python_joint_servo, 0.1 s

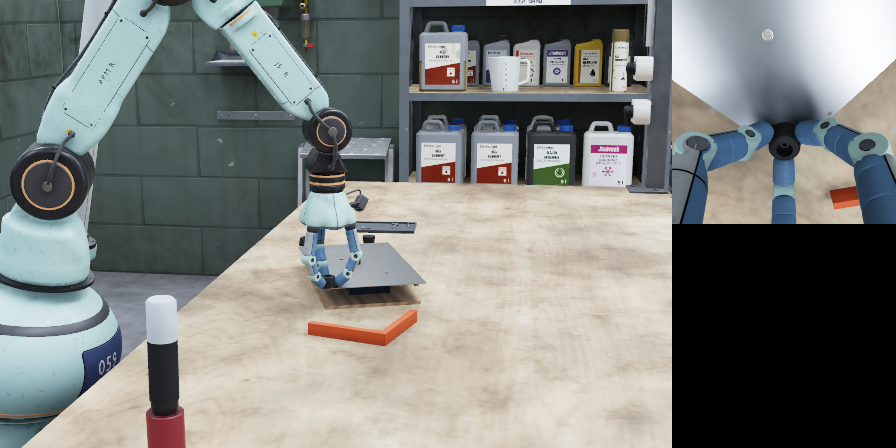R joints -18 16 116 -6 38 83, 382 133 816, 0 -1 -100, 51 -86 1, 21, tips 0 -18 146, 16 9 146, -17 9 146. Torso joints 155. Base. Camera 685 -1395 1244, -18 96 -21, 98 18 -1
arm.servo_j([-0.320, 0.274, 2.028, -0.099, 0.657, 1.441])
arm.gripper.move(0.021)
arm.move_thumb(0.000, -0.018, 0.146)
arm.move_index(0.016, 0.009, 0.146)
arm.move_middle(-0.017, 0.009, 0.146)
torso.move(0.155)
base.move(0.000, 0.000, 0.000)

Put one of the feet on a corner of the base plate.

arm.servo_j([-0.321, 0.276, 2.029, -0.098, 0.657, 1.441])
arm.gripper.move(0.006)
arm.move_thumb(0.000, -0.012, 0.143)
arm.move_index(0.009, 0.006, 0.143)
arm.move_middle(-0.011, 0.006, 0.144)
